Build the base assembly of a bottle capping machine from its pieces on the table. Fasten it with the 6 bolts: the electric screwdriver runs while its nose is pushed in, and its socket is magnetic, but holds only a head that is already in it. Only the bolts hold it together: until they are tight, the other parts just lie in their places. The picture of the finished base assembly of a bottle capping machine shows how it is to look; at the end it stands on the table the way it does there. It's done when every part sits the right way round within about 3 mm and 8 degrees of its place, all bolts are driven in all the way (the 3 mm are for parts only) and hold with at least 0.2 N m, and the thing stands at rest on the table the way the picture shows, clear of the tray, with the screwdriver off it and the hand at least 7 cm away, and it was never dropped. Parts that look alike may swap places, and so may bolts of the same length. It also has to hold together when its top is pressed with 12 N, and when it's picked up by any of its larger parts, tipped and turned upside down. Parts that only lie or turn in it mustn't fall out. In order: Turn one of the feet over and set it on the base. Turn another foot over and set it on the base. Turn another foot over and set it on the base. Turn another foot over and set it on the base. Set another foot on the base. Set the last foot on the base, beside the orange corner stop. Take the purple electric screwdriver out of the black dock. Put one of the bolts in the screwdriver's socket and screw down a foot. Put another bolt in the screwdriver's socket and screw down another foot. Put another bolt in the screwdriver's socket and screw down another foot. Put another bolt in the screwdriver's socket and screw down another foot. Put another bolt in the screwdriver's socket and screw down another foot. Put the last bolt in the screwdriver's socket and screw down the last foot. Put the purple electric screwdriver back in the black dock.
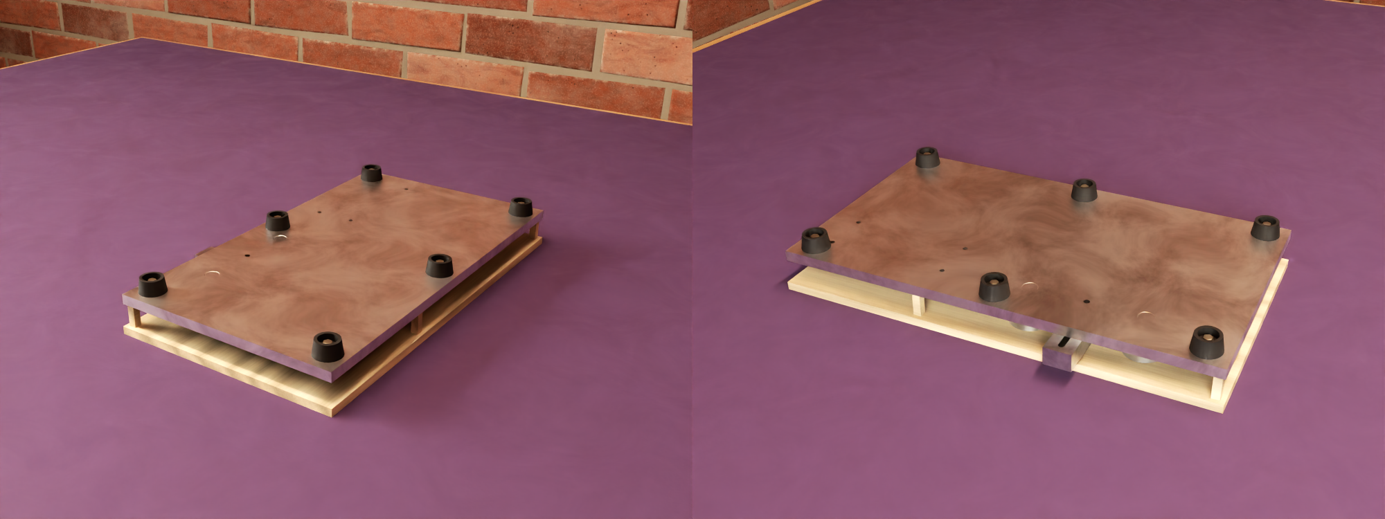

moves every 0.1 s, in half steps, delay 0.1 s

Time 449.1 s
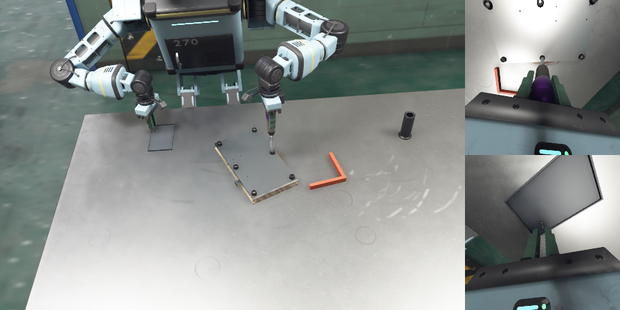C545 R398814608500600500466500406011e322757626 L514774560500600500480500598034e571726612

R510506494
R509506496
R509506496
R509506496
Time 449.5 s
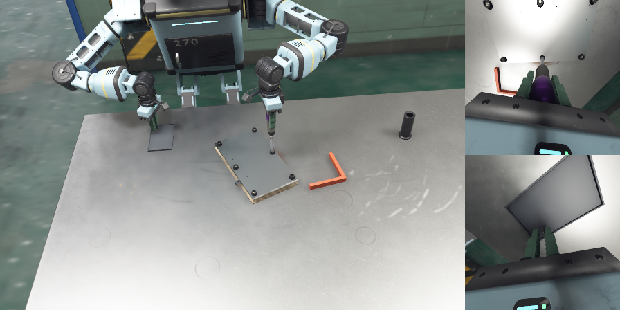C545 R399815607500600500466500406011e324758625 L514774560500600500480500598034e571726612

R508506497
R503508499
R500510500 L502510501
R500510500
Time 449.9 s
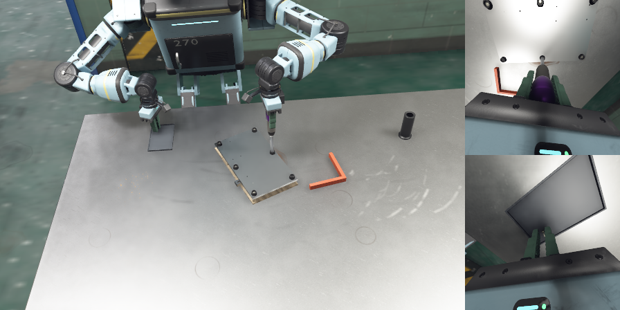C545 R401817607500600500466500406011e326760624 L514774560500600500480500598034e571726612

R500510500
R500510500
R500500500
hold
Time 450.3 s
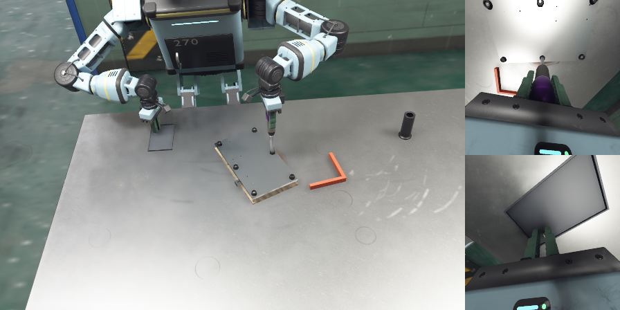C545 R401818607500600500466500406011e326760624 L514775560500600500480500598034e571726613

hold
R501500498
hold
hold
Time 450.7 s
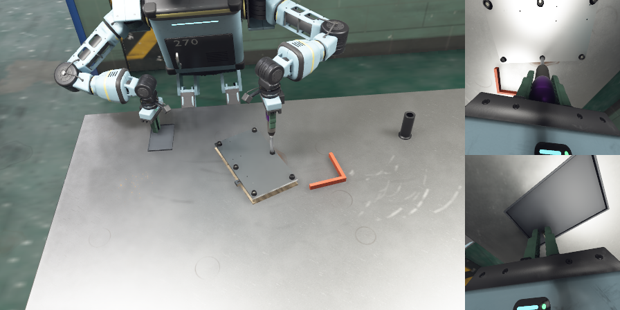C545 R401818607500600500466500406011e326760624 L514775560500600500480500598034e571726613

R501500498500500500497
hold
L500510500
R500500500500500500497
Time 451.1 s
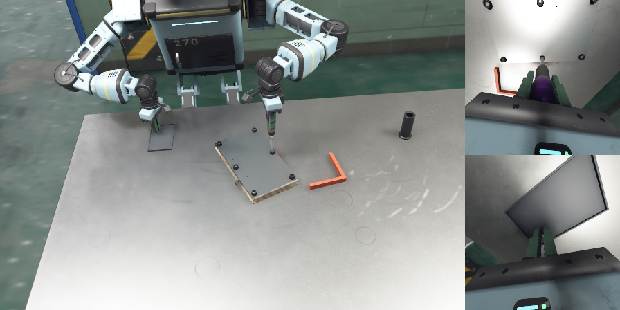C545 R401818607500600500466500406007e326760624 L514775560500600500480500598034e571726613

hold
hold
hold
hold
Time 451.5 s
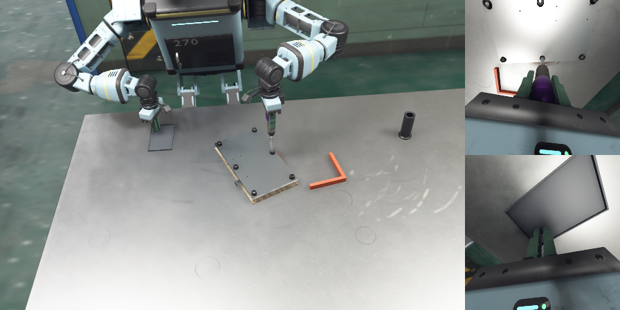C545 R401818607500600500466500406006e326760624 L514775560500600500480500598034e571726612

hold
L502510501
hold
hold
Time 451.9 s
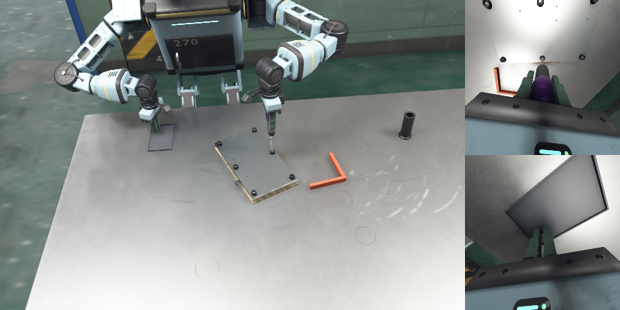C545 R401818607500600500466500406006e326760624 L514775560500600500480500598034e571726613

hold
R505500498
R511498497
R514498496
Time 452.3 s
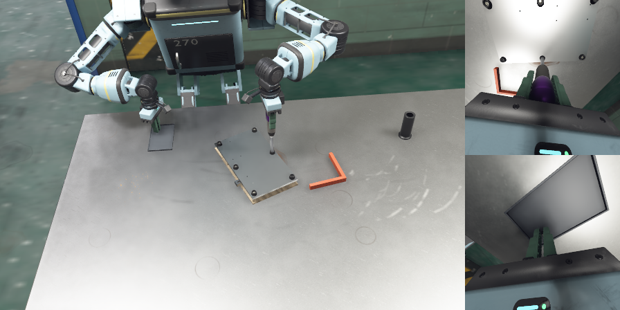C545 R401818607500600500466500406006e326760624 L514775560500600500480500598034e571726613

R514500496
R511500497
R507500499
R504502500
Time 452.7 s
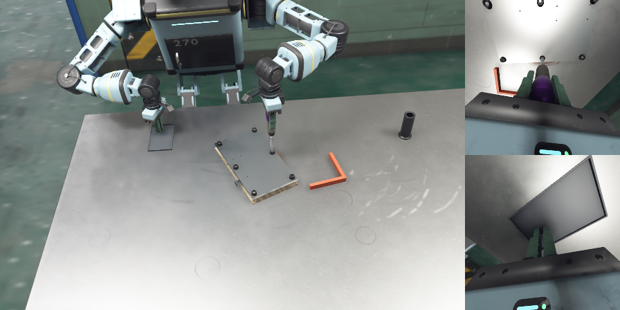C545 R404817606500600500466500406006e328762622 L514775560500600500480500598034e571726613

R502502501500500500506
hold
hold
hold
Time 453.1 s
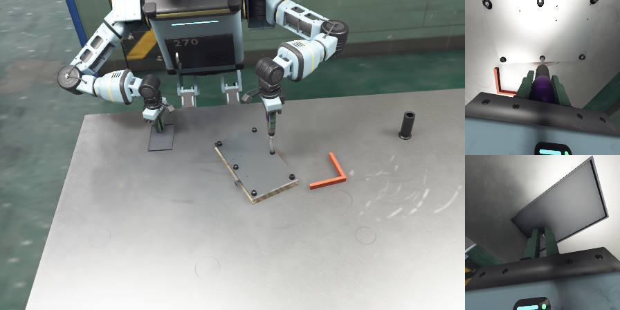C545 R404818606500600500466500406012e329762622 L514775560500600500480500598034e571726613

hold
hold
R501498498
R501492498
R500488500
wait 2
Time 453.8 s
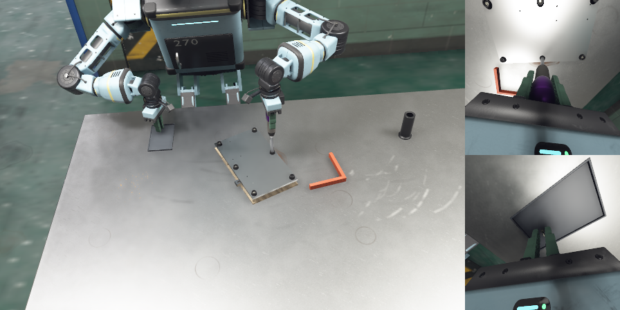C545 R404816606500600500466500406012e329762622 L514775560500600500480500598034e571726613

R501500498
hold
R501500498500500500497
R497500501
R493500501
R490500502
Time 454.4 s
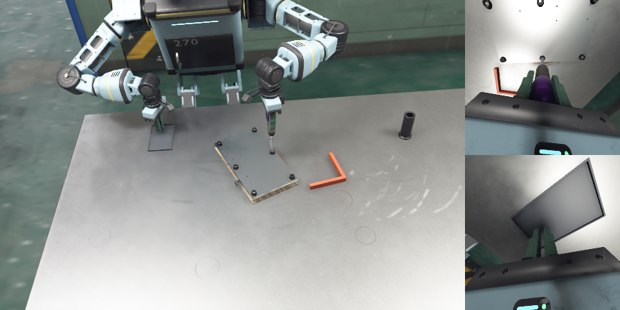C545 R404816606500600500466500406008e328761622 L514775560500600500480500598034e571726613

R489500503
R492500503
R493500501
R496504500
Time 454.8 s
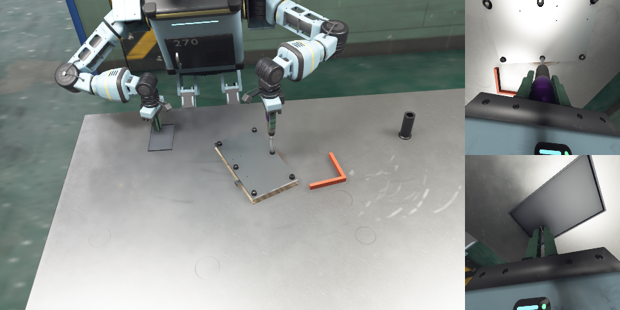C545 R402816607500600500466500406008e326760623 L514775560500600500480500598034e571726613

R497508501500498500500
R500508500
R501508498
R501508498
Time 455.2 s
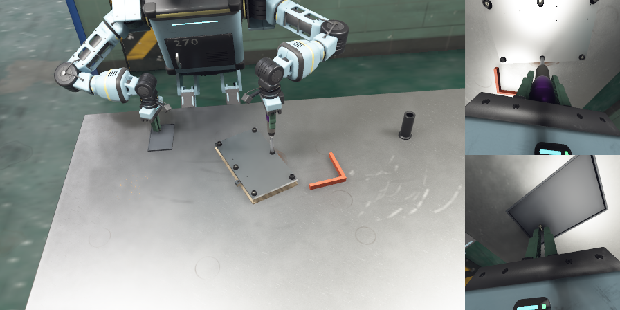C545 R401817607500600500467500406008e326760624 L514775560500600500480500598034e571726613

R500508500
R500500500
hold
hold
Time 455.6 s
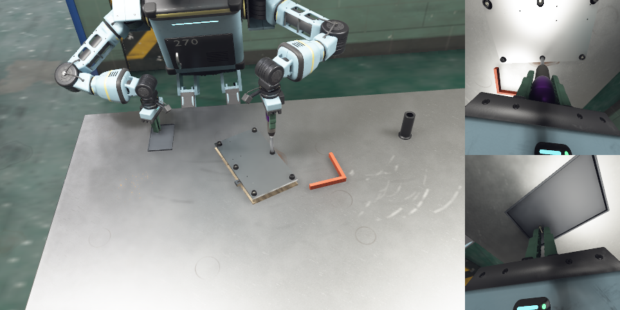C545 R401818607500600500467500406008e326760624 L514775560500600500480500598034e571726613

hold
hold
hold
hold
R501500498500500500497
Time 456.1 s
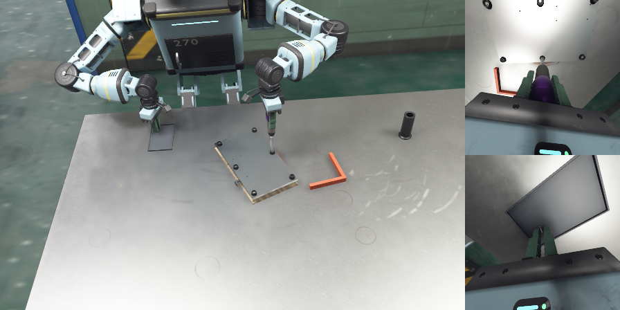C545 R401818607500600500467500406008e326760624 L514775560500600500480500598034e571726613

hold
hold
hold
hold
hold
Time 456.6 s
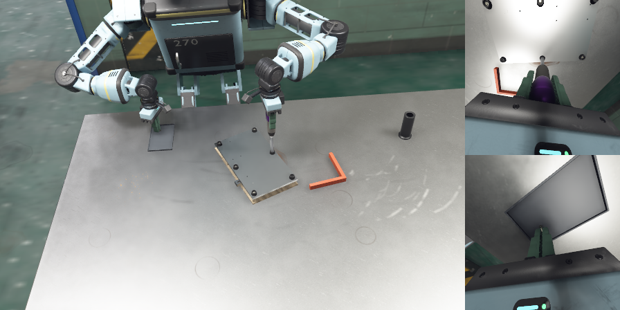C545 R401818607500600500467500406002e326760624 L514775560500600500480500598034e571726613

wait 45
R500498500
R500492500 L501504498
R500482500 L503500499
R505468496500500496500 L502490501
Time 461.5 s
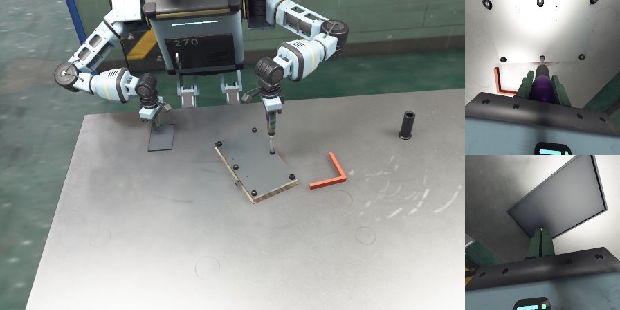C545 R401816607500600500467500406002e326760624 L514775560500600500480500598034e571726613

R510458489498498486500 L500478500
R520454479495496470500 L496462500
R531454467492496455500 L484452501
R539458452490494443500 L462456503
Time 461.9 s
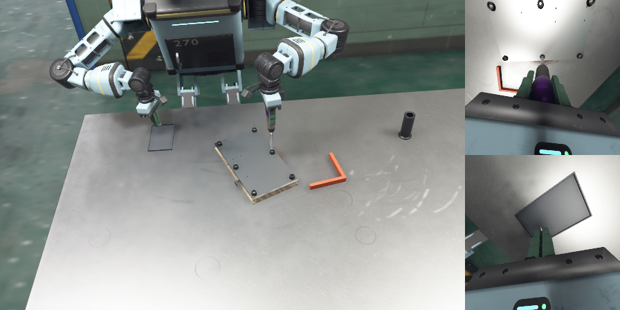C545 R404808604512599498468502405002e322756625 L514770560500600500480500598034e571724612

R542462441488492433500 L444464504
R542470432485490429500 L427470505
R538476427483492430500 L415476503
R533480429483494433500 L415480503
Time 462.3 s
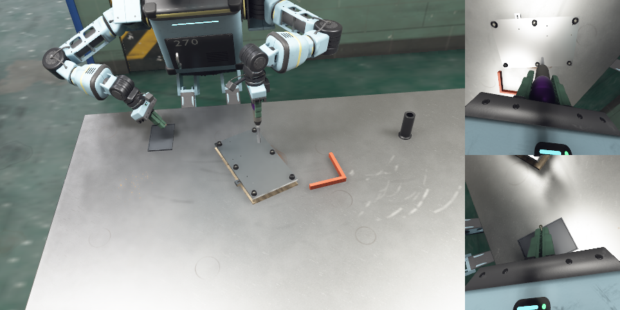C545 R413800592556582492477507403002e315751635 L503762561501600500480500598034e564721606

R529484432484496435500e513546518 L418480505
R528486429483498437500e538588522 L417478504
R527486431483498437500 L416480505
R528486438485500442500 L414480505e433472472
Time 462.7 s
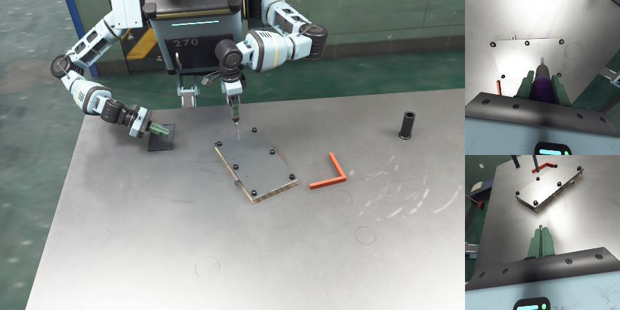C545 R420796577589545487484505401002e318761639 L484758562501600500480500598034e550718597

R531488449487500452500 L412482504e432456475
R538492466489500469500 L410480503
R541498483496500486500 L412478504
R532496490498500495500 L412476504
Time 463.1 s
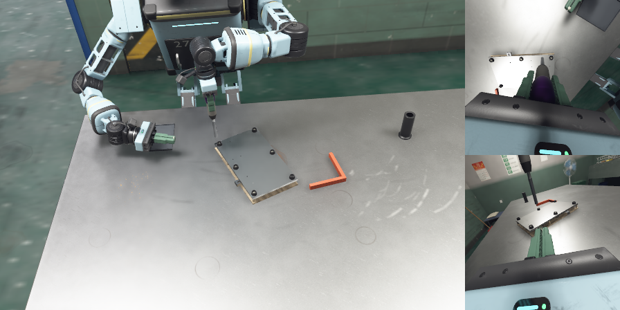C545 R428793565599509485485500401002e333780639 L462753563501600500480500598034e534712591

R522504496 L413482506
R513502500 L414480505
R504500500 L417480504
L433484503
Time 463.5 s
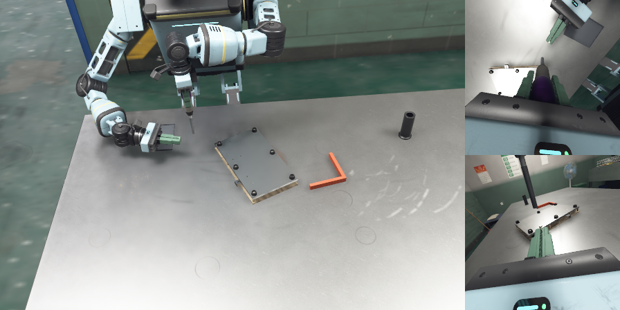C545 R432793564599507485485500401002e337782637 L442749564501600500480500598034e516708589

L455490504
L478494500
L494496499
hold
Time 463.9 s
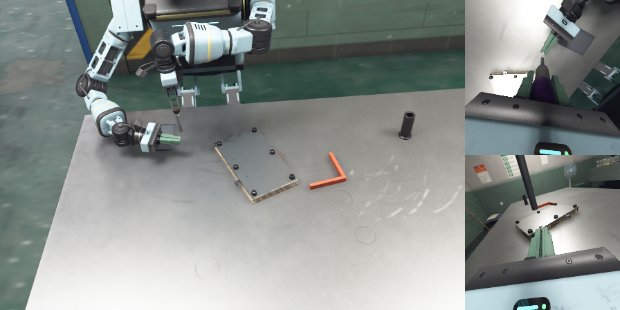C545 R432793564599507485485500401002e337782637 L434747564501600500480500598034e505707589

hold
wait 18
L497502501
L493510501
L488520501
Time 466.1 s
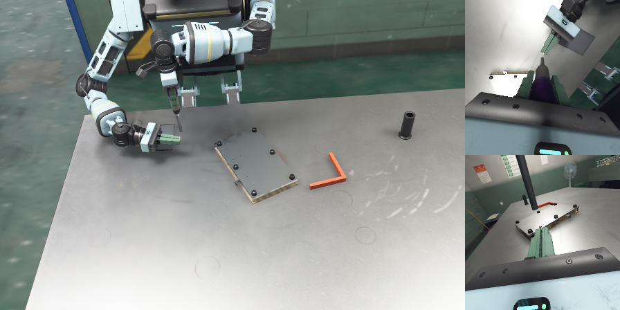C545 R432793564599507485485500401002e337782637 L434747564501600500480500598034e505707589

L487524500
L489522499
L494520499
L497516501
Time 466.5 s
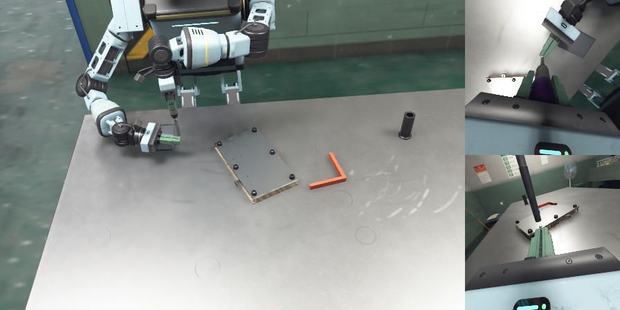C545 R432793564599507485485500401002e337782637 L431752564501600500480500598034e503709589

L499512502
L500512500
L500518500
L500516500
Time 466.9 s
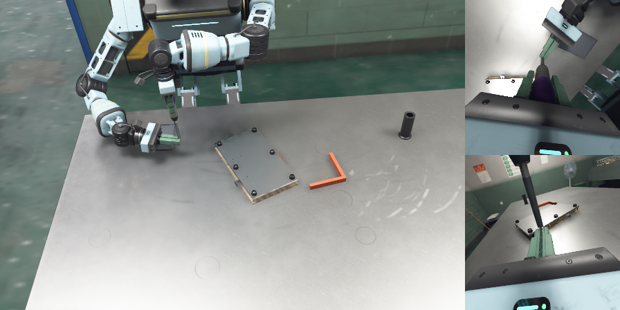C545 R432794564599508485485500401003e337782637 L431755564501600500480500598034e503711589

L500512500
hold
hold
L501506503
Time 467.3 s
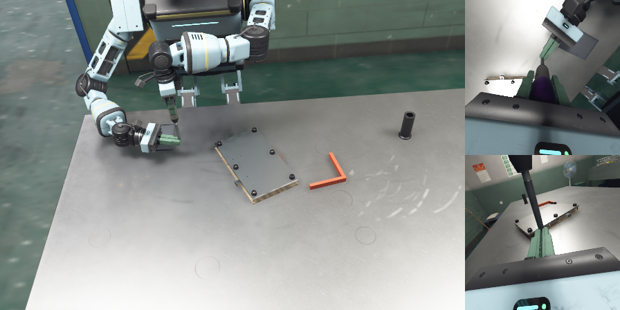C545 R432794564599508485485500401002e337782637 L431757564501600500480500598034e503712589

hold
L499502502
L500498500
L502498501
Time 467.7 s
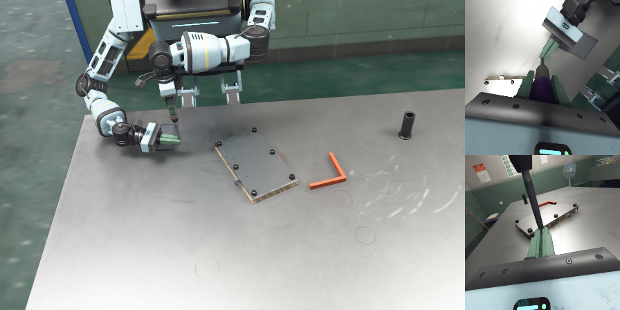C545 R432794564599508485485500401003e337782637 L431757564500600500480500598034e503711589

hold
hold
hold
hold
R500498500500500500512
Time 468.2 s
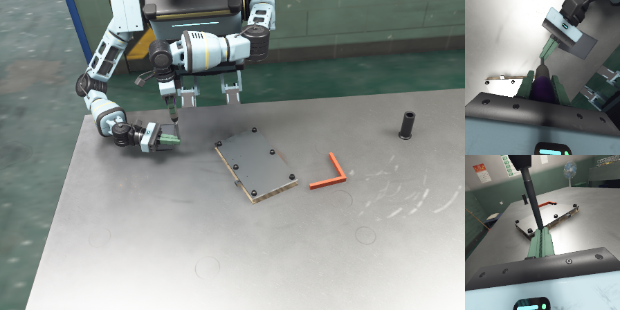C545 R432793564599508485485500401002e337782637 L431756564500600500480500598034e503711589

L500500500
hold
L500498500
hold
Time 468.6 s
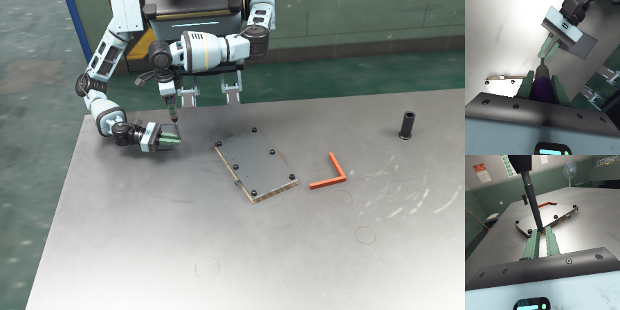C545 R432793564599508485485500401014e337782636 L431756564501600500480500598034e503711589

hold
L500496500
L500488500
L502480501
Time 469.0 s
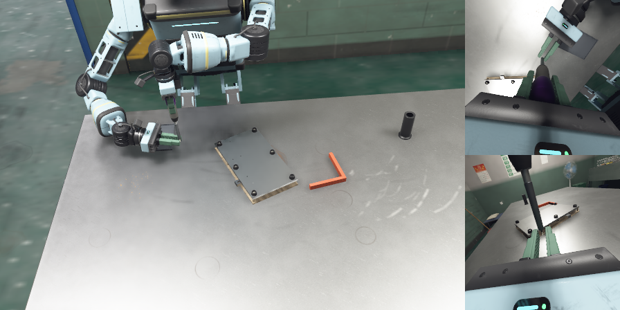C545 R432793564599508485485500401014e337782637 L431756564501600500480500598034e503711589

L502474501
L500476500
L500484500
hold
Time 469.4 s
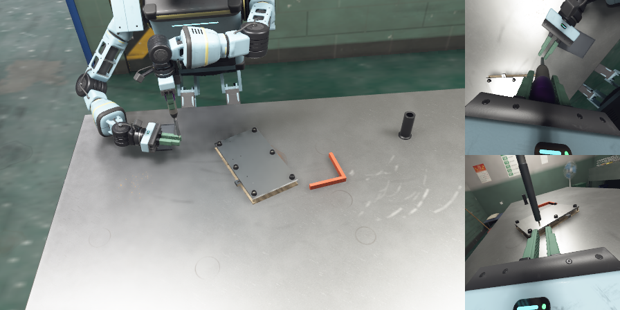C545 R432793564599508485485500401014e337782637 L431751564500600500480500598034e503709589

hold
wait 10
R495500502
R483498502
R469498504 L502498501
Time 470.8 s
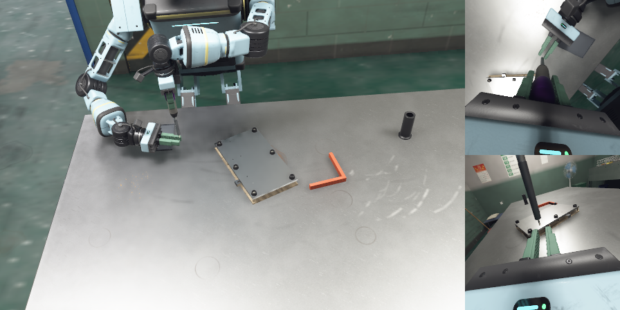C545 R432793564599508485485500401014e336782637 L431751564501600500480500598034e503708589

R452498504502500505500 L505498498
R445498505502500517500 L520500492
R449500503505500534500 L541502486
R456504502508498549500 L564504477
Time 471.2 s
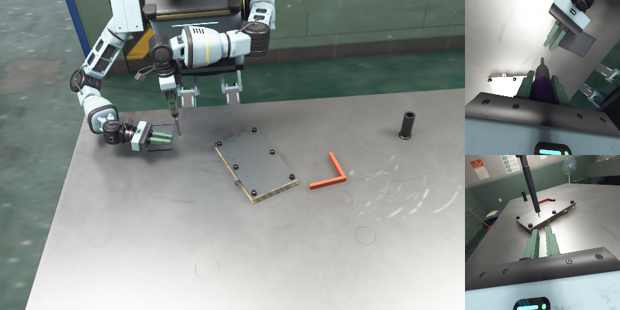C545 R422793565598514485485500401014e330777639 L433751563501600500480500598034e505709589

R460508499509498561500 L583506471
R461508497509500565500 L592508467
R460506499510500566500 L596510467
R457506500510500566500 L595512469e575504512
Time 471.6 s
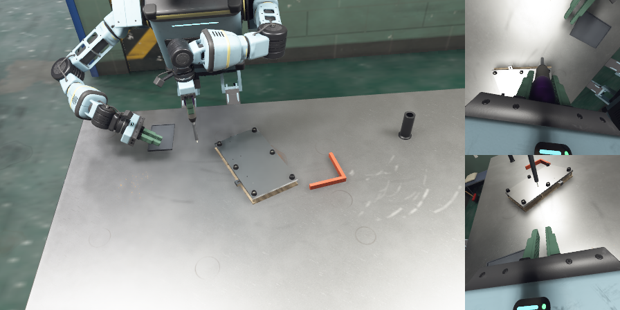C545 R413794565583555488486500401014e320759632 L450753557500600500480500598034e519710589

R454504498509500568500 L594512468
R454500498509500568500 L592510467
R453504500512502567500 L593514470
R449496498509502564500 L592508471
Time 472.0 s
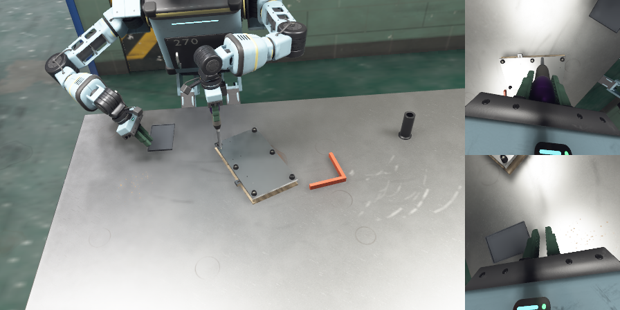C545 R403795565545589493486500401014e322749621 L471756550500600500480500598034e535712592

R443492497509500557500 L591508473
R436490498507498542500 L592508471
R432490496505498525500 L591510469
R435490495502500513500 L592510467
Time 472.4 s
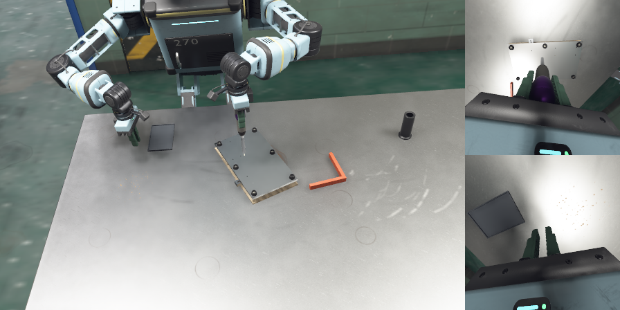C545 R392793564509600498484499401014e327744613 L489758544500600500480500598034e547714596

R452492497 L593508470
R471494499 L591508473
L586508473
L577510475
